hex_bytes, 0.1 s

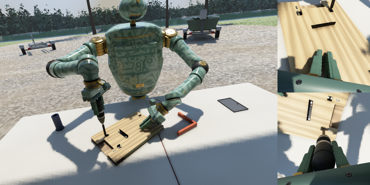R -214 359 588, 1 100 -1, -36 0 -93, 35. L -26 498 622, -78 61 -16, -20 0 98, 10. Base. Camera 534, -4 44 90, 100 9 0

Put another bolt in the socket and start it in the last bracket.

8007FC806800800800FF0800800800800800800E8F800800800
